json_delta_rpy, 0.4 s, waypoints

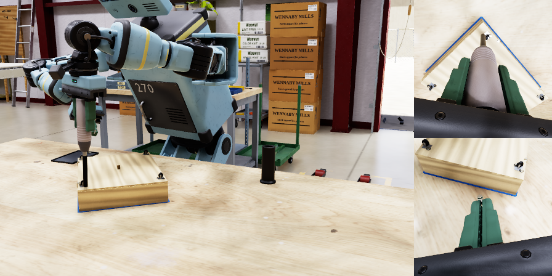R 397 -13 875, 32 77 -56, 94 -22 24, 2. L 657 306 978, 0 -7 -100, -1 -100 7, 33. Base. Camera 1254 1145 1168, -77 -60 -22, -61 79 -1

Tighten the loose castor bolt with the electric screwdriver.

{"right": {"position": {"x": 0.3, "y": 0.1, "z": -0.1}, "grip": 0.00}, "left": {"position": {"x": 3.5, "y": -0.4, "z": 2.6}, "rotation": {"roll": -0.1, "pitch": 1.2, "yaw": -0.5}, "grip": 0.01}}
